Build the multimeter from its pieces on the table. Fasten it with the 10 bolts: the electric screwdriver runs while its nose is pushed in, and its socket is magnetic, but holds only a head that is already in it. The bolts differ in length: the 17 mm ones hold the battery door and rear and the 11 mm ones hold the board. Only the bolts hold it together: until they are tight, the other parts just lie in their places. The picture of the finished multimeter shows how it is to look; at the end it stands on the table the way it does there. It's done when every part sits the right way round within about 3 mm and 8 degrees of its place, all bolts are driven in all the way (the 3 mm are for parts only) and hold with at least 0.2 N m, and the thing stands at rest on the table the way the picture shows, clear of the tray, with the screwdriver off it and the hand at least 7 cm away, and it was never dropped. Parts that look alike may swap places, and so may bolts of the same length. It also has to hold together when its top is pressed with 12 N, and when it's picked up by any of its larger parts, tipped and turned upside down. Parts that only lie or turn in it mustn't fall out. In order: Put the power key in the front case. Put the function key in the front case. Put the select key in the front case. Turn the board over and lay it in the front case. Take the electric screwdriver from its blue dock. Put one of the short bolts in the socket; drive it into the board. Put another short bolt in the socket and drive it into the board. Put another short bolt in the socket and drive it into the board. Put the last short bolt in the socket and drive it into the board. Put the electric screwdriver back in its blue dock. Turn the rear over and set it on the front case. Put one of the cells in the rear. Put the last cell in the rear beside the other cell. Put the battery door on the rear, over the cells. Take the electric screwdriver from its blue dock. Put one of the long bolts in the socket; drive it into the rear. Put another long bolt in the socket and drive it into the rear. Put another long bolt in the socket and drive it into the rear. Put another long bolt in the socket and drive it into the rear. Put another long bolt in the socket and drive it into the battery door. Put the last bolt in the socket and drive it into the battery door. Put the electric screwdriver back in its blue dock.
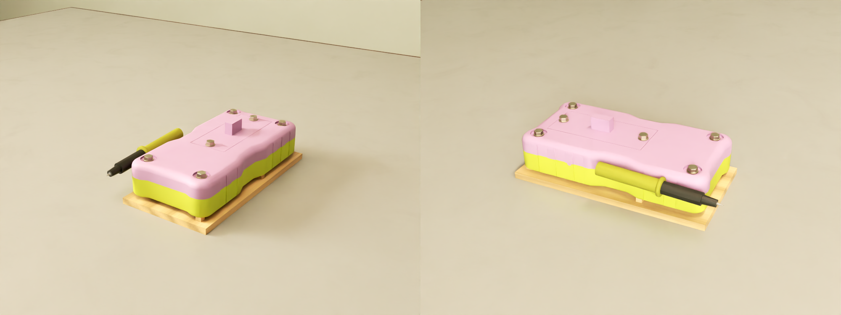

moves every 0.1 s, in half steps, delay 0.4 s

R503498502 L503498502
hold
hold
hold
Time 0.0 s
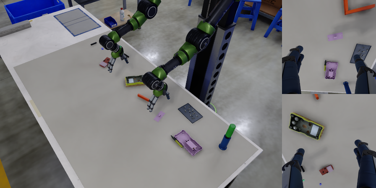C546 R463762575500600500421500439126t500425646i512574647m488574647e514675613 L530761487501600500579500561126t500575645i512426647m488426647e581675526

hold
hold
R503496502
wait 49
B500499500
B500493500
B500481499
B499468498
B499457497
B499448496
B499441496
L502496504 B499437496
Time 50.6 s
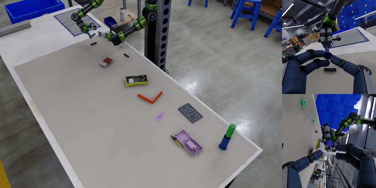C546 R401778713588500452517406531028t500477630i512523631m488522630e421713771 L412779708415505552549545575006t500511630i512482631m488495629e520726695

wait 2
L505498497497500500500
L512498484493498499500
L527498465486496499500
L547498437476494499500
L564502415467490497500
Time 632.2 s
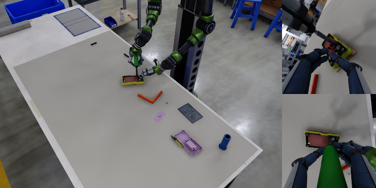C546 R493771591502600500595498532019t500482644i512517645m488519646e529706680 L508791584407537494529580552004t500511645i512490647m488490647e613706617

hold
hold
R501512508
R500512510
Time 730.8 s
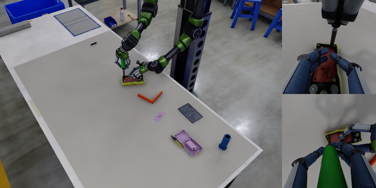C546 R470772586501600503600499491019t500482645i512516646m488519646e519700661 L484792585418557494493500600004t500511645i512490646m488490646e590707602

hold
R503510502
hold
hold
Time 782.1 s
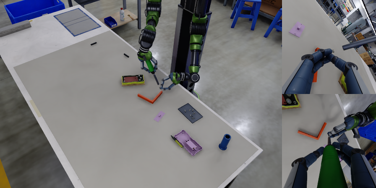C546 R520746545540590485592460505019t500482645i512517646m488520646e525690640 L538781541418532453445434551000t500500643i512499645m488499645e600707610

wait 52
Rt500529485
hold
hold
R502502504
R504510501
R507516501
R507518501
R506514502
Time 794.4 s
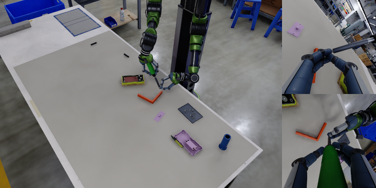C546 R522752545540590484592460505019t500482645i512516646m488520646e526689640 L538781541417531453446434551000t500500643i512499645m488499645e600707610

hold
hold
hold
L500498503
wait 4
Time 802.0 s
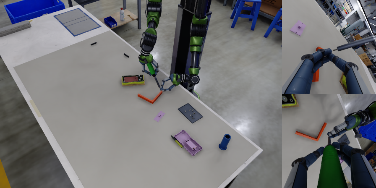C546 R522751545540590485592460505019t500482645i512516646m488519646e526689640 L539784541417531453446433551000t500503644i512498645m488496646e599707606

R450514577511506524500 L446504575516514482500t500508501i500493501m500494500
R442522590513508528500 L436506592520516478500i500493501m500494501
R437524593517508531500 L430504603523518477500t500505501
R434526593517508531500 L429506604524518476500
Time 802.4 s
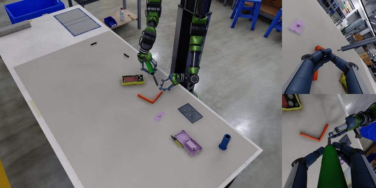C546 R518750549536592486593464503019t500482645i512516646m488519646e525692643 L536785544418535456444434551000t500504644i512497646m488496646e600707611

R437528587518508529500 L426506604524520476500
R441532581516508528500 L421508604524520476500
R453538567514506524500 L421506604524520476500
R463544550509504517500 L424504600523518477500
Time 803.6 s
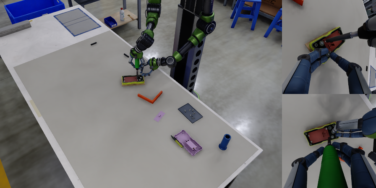C546 R495767579502600502600498490019t500482645i512516646m488519646e526701660 L505789587431572494434440545004t500511645i512490647m488490647e615706616

hold
hold
R502496501
hold
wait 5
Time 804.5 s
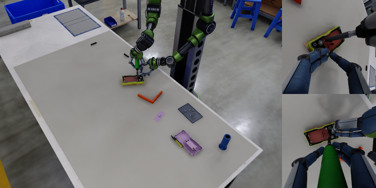C546 R496767579502600502600498490019t500482645i512516646m488519646e526700660 L505789587431572494434440546004t500511645i512490647m488490647e614706616

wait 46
R500500500
R497502498
R498504496t500528486
R498504499
hold
hold
hold
hold
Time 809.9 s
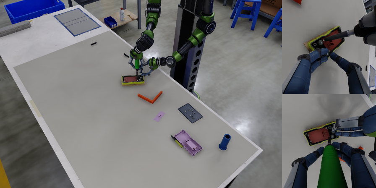C546 R495768578502600502600498490019t500482645i512516646m488519646e526700659 L505789587431572494434440546004t500511645i512490647m488490647e614706616

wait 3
R502498501
hold
hold
R502498504
R500500503
hold
R499500502
R500500500
hold
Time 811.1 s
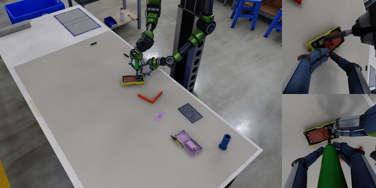C546 R495768578502600502600498490019t500482645i512516646m488519646e526700659 L505789587431572494434440546004t500511645i512490647m488490647e614706616

hold
R503498500
R503498502
hold
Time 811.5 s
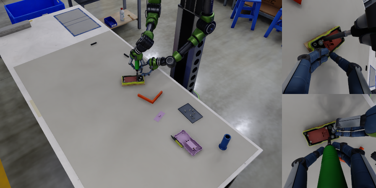C546 R495769578502600503600498490019t500482645i512516646m488519646e526700659 L505789587431572494434440546004t500511645i512490647m488490647e614706616

R502498504
R502500504
hold
R499500504
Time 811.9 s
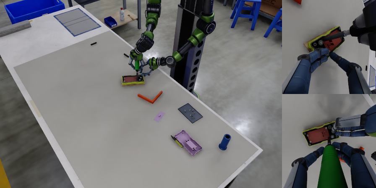C546 R495769578502600503600498490019t500482645i512516646m488519646e526700659 L505789587431572494434440546004t500511645i512490647m488490647e614706616

hold
hold
R499498502
R499500502
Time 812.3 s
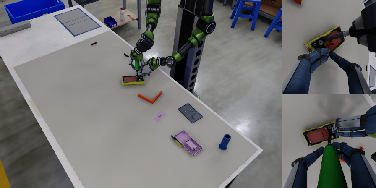C546 R495770578502600502600498490019t500482645i512516646m488519646e526700659 L505789587431572494434440546004t500511645i512490647m488490647e614706616

hold
R500500500
hold
R502500501
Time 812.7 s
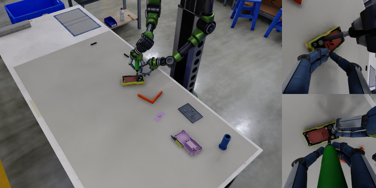C546 R495770578502600502600498490019t500482645i512516646m488519646e526700659 L505789587431572494434440546004t500511645i512490647m488490647e614706616

hold
hold
hold
hold
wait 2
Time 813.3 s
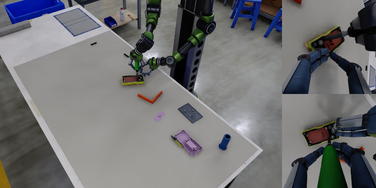C546 R495770578502600503600498490019t500482645i512516646m488519646e526700659 L505789587431572494434440546004t500511645i512490647m488490647e614706616

R500502503
R502508501
R502512501
R500512503
R500510503
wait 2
R500508503
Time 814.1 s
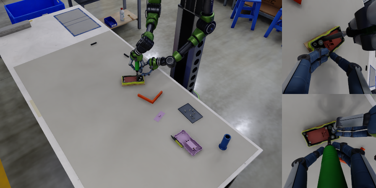C546 R495771578502600503600498490019t500482645i512516646m488519646e526700658 L505789587431572494434440546004t500511645i512490647m488490647e614706616

hold
R502510504
hold
hold
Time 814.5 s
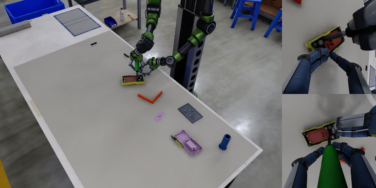C546 R495771578502600503600498490019t500482645i512516646m488519646e526700658 L505789587431572494434440546004t500511645i512490647m488490647e614706616

hold
hold
hold
R500510503
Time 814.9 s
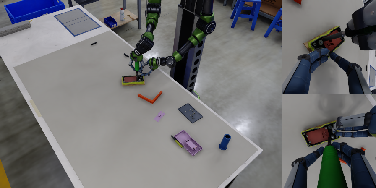C546 R495772578502600503600498490019t500482645i512516645m488519646e526700658 L505789587431572494434440546004t500511645i512490647m488490647e614706616

hold
hold
hold
hold
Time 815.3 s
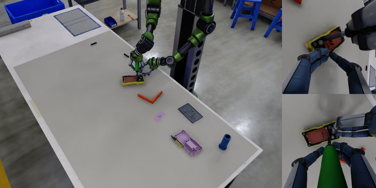C546 R495772578502600503600498490019t500482645i512516645m488519646e526700658 L505789587431572494434440546004t500511645i512490647m488490647e614706616

hold
hold
R502510504
hold
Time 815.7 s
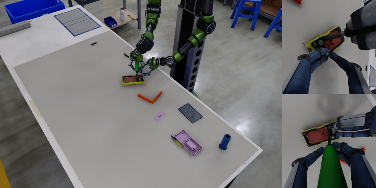C546 R495772578502600503600498490019t500482644i512516645m488519646e526699658 L505789587431572494434440546004t500511645i512490647m488490647e614706616

hold
hold
hold
hold
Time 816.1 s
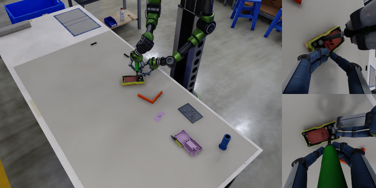C546 R495772578502600503600498490019t500482644i512516645m488519646e526699658 L505789587431572494434440546004t500511645i512490647m488490647e614706616

hold
hold
R500510503
hold
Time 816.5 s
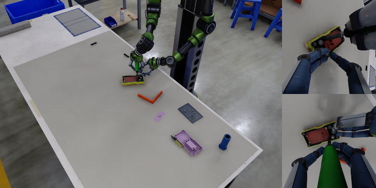C546 R495772578502600503600498490019t500482645i512516645m488519646e526699658 L505789587431572494434440546004t500511645i512490647m488490647e614706616

hold
hold
hold
hold
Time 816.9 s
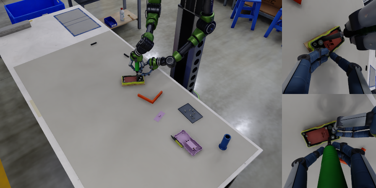C546 R495772578502600503600498490019t500482645i512516645m488520646e526699658 L505789587431572494434440546004t500511645i512490647m488490647e614706616

hold
hold
hold
hold
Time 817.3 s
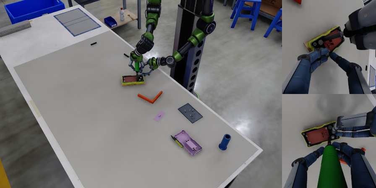C546 R495772578502600503600498490019t500482644i512516645m488519646e526699658 L505789587431572494434440546004t500511645i512490647m488490647e614706616

hold
hold
hold
hold
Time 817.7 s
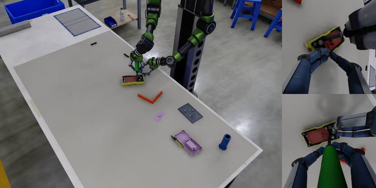C546 R495772578502600503600498490019t500482645i512516646m488520646e526699658 L505789587431572494434440546004t500511645i512490647m488490647e614706616

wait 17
R502506504t500523490i500486495m500477491
R500504503t500519492i500489496m500480492
R500502503t500516494i500491497m500482493
Rt500514495i500493498m500484494
Rt500513496i500494498m500485495
Rt500512496i500495498
Rt500511496m500486495
Rt500511497i500495499
Rt500510497i500496499m500487496
L500502500
L499506502
L497510500
L497512500
Rt500509497 L498512499501502498500
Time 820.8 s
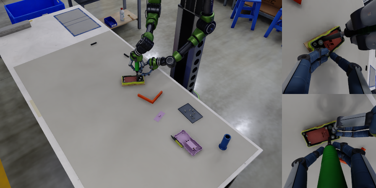C546 R495772578502600503600498490021t500481645i512517646m488520646e526699658 L505789587431572494434440546004t500511645i512490647m488490647e614706616

L500512500
L500512500
L502514501500500500500
L502512501
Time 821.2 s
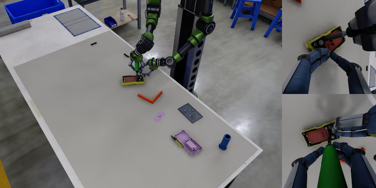C546 R495772578502600503600498490021t500481645i512517646m488520647e526699658 L505790587431572494434440546004t500511645i512490647m488490647e613706615

L502510501
L499506502
L499506502
L499506502
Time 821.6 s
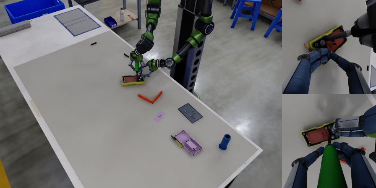C546 R495772578502600503600498490021t500481645i512517646m488520647e526700658 L505793587431572495434440546004t500511645i512490647m488490647e611706614

L499506502
L499506502
L499506502
R500498503 L502498501m500496501
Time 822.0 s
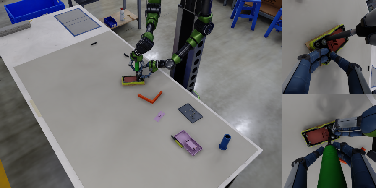C546 R495772578502600503600498490021t500481645i512517646m488520647e526699658 L505794587431572495434440546004t500511645i512490647m488491646e610707614

L502496501m500495502
hold
Rt500510497 Lm500495502
R502502501i500496499m500487496
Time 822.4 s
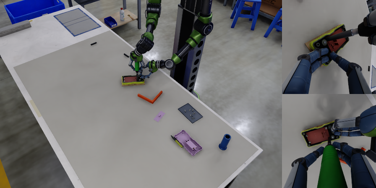C546 R495772578502600503600498490021t500481645i512517646m488520647e526700658 L504795587431572495434440546002t500511645i512490647m488493645e609707613

hold
hold
Lm500495501
R502498501 L502502501
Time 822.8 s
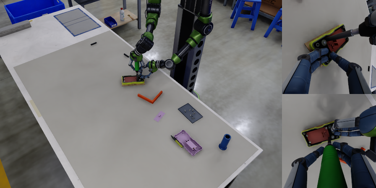C546 R495771578502600503600498490021t500481645i512517646m488520647e526700658 L504794587431572495434440546003t500511645i512490647m488491646e610707613

R502496501 L503504502
R502490501 L503504502
R500486503 Lm500494502
R500480503
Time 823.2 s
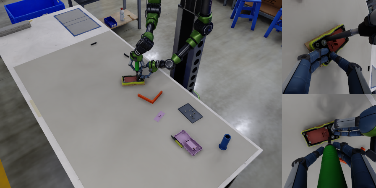C546 R495771578502600503600498490021t500481645i512518646m488520647e526699658 L504794587431572495434440546003t500511645i512490647m488491646e609707613

R500476503 Lm500493503
R500478503
R502476501 L500500503m500492503
R500470500 L500494503
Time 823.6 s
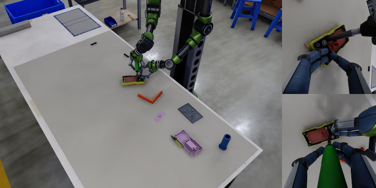C546 R495770578502600503600498490021t500481645i512518646m488520647e526700659 L504795587431572495434440546003t500511645i512490647m488492645e609707613

R500464500 L500486503m500492503
R500464500 L503478502m500492503
R500472503 L503472502
L503478502m500499500
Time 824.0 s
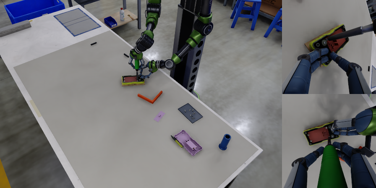C546 R495767578502600502600498490021t500481645i512518646m488520647e526700659 L504795587431572495434440546003t500511645i512490647m488491646e610707613

R500492503 Lm500505498
R500496503 Lm500506498
hold
hold
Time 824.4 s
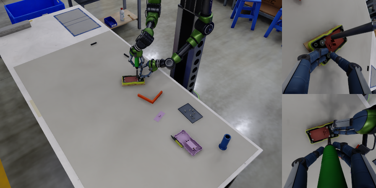C546 R495761578502600502600498490021t500481645i512518646m488520647e526700660 L505791587431572495434440546007t500511645i512490647m488484649e612706615

hold
hold
hold
hold
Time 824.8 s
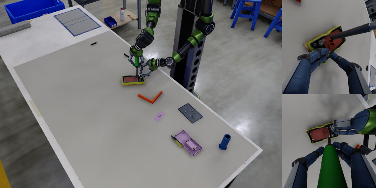C546 R495761578502600502600498490021t500481645i512518646m488520647e526700660 L505790587431572495434440546004t500511645i512490647m488489647e613706615

hold
hold
hold
hold
hold
hold
Rm500488496
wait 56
Rt500511496
hold
hold
hold
Rt500510496
hold
hold
hold
hold
hold
hold
hold
hold
hold
hold
hold
hold
hold
hold
hold
R502490501 L500498497
R500476500 L498494486499496502500
R500458500 L494488465498494503500
R500440500 L491478440496488505500
R499440502 L490470416495484506500
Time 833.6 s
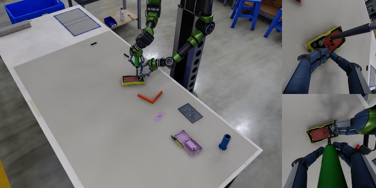C546 R495761578502600502600498490021t500481645i512518646m488520647e526700660 L505790587431572495434440546004t500511645i512490647m488489647e612706615

R499468502 L489466400492480507500
R500502503 L488464392491480508500
R500528503 L487462390491478508500
R500530503 L487462390493478509500
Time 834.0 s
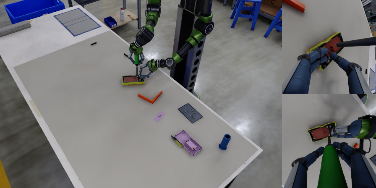C546 R495753577502600502600498490021t500481645i512518646m488520647e526700659 L503787577430570490433439543004t500511645i512490647m488489647e610706615

R500520503 L485462392493478509500
L486462395491478508500
L488460402492480507500
L494464414493482505500
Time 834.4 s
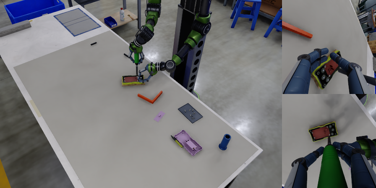C546 R495755578502600503600498490021t500481645i512518646m488520647e526700659 L501781558428566478431438537004t500511645i512490647m488489647e605707613

L496470434496486505500
L497480455496490505500
hold
hold
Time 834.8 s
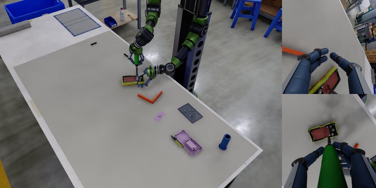C546 R495757578502600502600498490021t500481645i512518646m488520647e526700660 L498775540428562467430436531004t500511645i512490647m488489647e600707608

hold
L500496503
hold
hold
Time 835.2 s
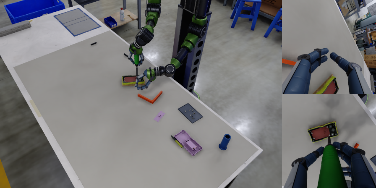C546 R495757578502600502600498490021t500481645i512518646m488520647e526700660 L498772534429560463430435529004t500511645i512490647m488489647e598707606

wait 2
B500501500
B500505500
B500511500
B500517500
B501522500
B501528500
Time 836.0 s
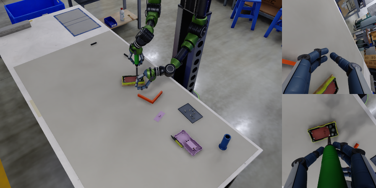C546 R495757577502600502600498490021t500481645i512518646m488520647e526700659 L498772533429560463430435529004t500511645i512490647m488489647e599707606

B501533500
B501538500
B501542500
B501546500
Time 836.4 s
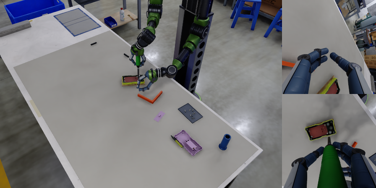C546 R499756572502600502600498490021t500481645i512518646m488520647e531700652 L502772528429560463430435529004t500511645i512490647m488489647e604707599

B501550500
B501555500
B501559500
B501561500
